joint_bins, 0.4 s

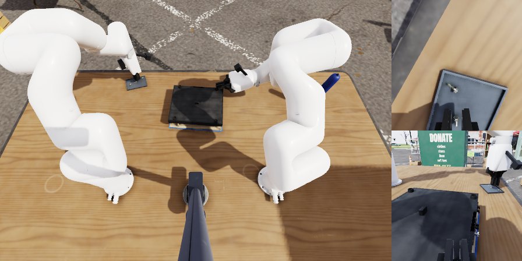R joints 24 41 -32 115 86 103 -155, 504 -126 98, -14 97 -18, 99 15 0, 6. L joints -4 30 5 107 -3 42 -55, 618 326 48, 0 0 -100, -84 -54 0, 10. Head 0 63. Camera -97 0 788, 45 0 -89, 0 -100 0

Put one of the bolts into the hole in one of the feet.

128 129 129 127 128 128 127 0 128 128 128 128 128 128 128 30 128 128
